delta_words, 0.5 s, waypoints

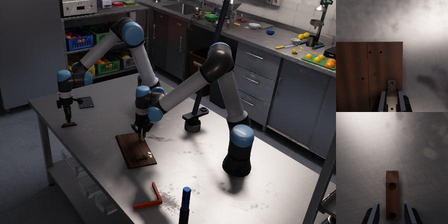R -544 1074 1747, 0 100 -1, 42 -1 -91, 34. L -91 1090 1628, 0 100 0, 94 0 34, 14. Camera 1892, 3 50 87, 100 -5 0

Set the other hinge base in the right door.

R right 0 L down 3 tipaway 0 close 13
